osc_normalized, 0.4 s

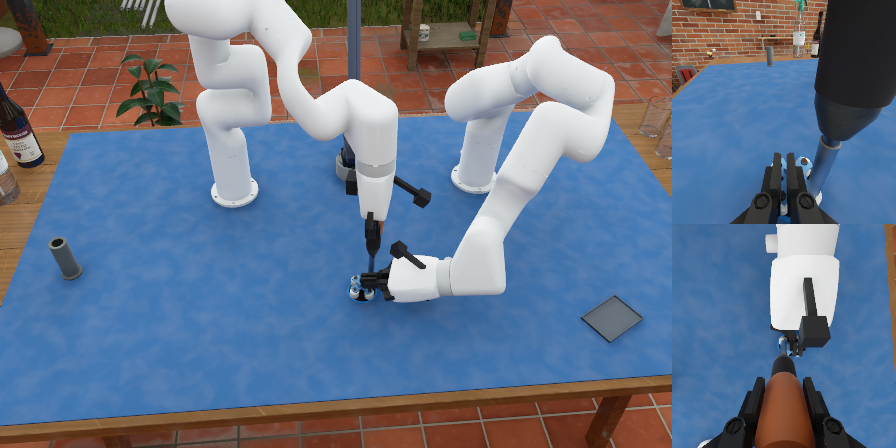R 414 -5 210, 2 4 -100, 95 -30 1, 38. L 444 -7 59, -28 -91 -31, -95 30 0, 5. Camera 1238 -154 1045, -70 6 -71, 8 100 0

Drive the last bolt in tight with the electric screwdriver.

[0.002, 0.001, -0.014, 0.000, 0.000, 0.000, 0.37, 0.000, 0.000, 0.000, 0.000, 0.000, 0.000, 0.83]
